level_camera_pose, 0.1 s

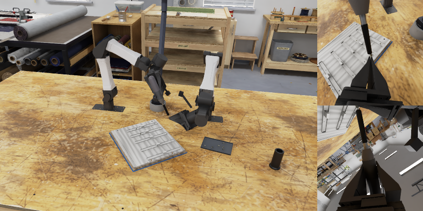R 13 577 1135, 2 16 -99, 90 -43 -5, 31. L 78 695 1114, -78 60 20, 45 30 84, 2. Camera 798, 1 49 87, 100 -2 0
R503644534502516401590457495031 L520674529422560520545530584002

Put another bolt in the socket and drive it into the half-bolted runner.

R503644534503516401590457495027 L519672528422560520545531584002
